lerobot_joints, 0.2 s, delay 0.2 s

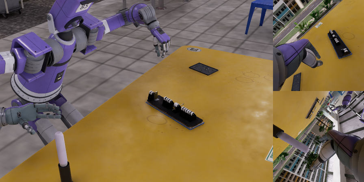R joints 96 114 -79 99 22 53 -22, 460 -482 256, 100 0 0, 0 100 0, 96, tips 15 -12 123, 21 105 124, 4 106 126, -13 107 121. L joints 104 90 -47 126 86 -74 28, 451 327 204, 0 0 -100, -98 17 0, 3, tips 15 -34 125, 16 -60 125, 6 -44 74, -10 -40 66. Torso joints 291. Base. Camera 1268 -1136 905, -49 73 -48, 84 54 -3
{"right_j1.pos": 96.2, "right_j2.pos": 113.6, "right_j3.pos": -78.9, "right_j4.pos": 99.3, "right_j5.pos": 22.4, "right_j6.pos": 53.3, "right_j7.pos": -21.6, "right_grip.pos": 100, "right_thumb_x.pos": 15.0, "right_thumb_y.pos": -12.4, "right_thumb_z.pos": 122.9, "right_index_x.pos": 20.7, "right_index_y.pos": 105.4, "right_index_z.pos": 124.3, "right_middle_x.pos": 3.6, "right_middle_y.pos": 106.2, "right_middle_z.pos": 125.7, "right_ring_x.pos": -12.7, "right_ring_y.pos": 106.8, "right_ring_z.pos": 121.4, "left_j1.pos": 103.6, "left_j2.pos": 89.9, "left_j3.pos": -47.4, "left_j4.pos": 125.8, "left_j5.pos": 85.7, "left_j6.pos": -74.2, "left_j7.pos": 27.7, "left_grip.pos": 3, "left_thumb_x.pos": 15.4, "left_thumb_y.pos": -33.9, "left_thumb_z.pos": 124.7, "left_index_x.pos": 16.0, "left_index_y.pos": -59.7, "left_index_z.pos": 125.4, "left_middle_x.pos": 6.1, "left_middle_y.pos": -43.8, "left_middle_z.pos": 74.5, "left_ring_x.pos": -9.9, "left_ring_y.pos": -40.1, "left_ring_z.pos": 65.7, "t1.pos": 291.0, "forward.pos": 0.0, "left.pos": 0.0, "turn_left.pos": 0.0}

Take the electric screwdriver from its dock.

{"right_j1.pos": 96.9, "right_j2.pos": 107.6, "right_j3.pos": -92.9, "right_j4.pos": 95.6, "right_j5.pos": 28.5, "right_j6.pos": 56.8, "right_j7.pos": -37.1, "right_grip.pos": 100, "right_thumb_x.pos": 14.9, "right_thumb_y.pos": -12.8, "right_thumb_z.pos": 123.1, "right_index_x.pos": 20.7, "right_index_y.pos": 104.8, "right_index_z.pos": 125.0, "right_middle_x.pos": 4.4, "right_middle_y.pos": 105.8, "right_middle_z.pos": 126.0, "right_ring_x.pos": -12.7, "right_ring_y.pos": 106.8, "right_ring_z.pos": 121.4, "left_j1.pos": 103.6, "left_j2.pos": 89.9, "left_j3.pos": -47.4, "left_j4.pos": 125.8, "left_j5.pos": 85.7, "left_j6.pos": -74.2, "left_j7.pos": 27.7, "left_grip.pos": 3, "left_thumb_x.pos": 15.5, "left_thumb_y.pos": -34.2, "left_thumb_z.pos": 124.6, "left_index_x.pos": 16.1, "left_index_y.pos": -59.7, "left_index_z.pos": 125.6, "left_middle_x.pos": 6.1, "left_middle_y.pos": -43.9, "left_middle_z.pos": 74.6, "left_ring_x.pos": -10.2, "left_ring_y.pos": -40.0, "left_ring_z.pos": 65.6, "t1.pos": 291.0, "forward.pos": 0.0, "left.pos": 0.0, "turn_left.pos": 0.0}
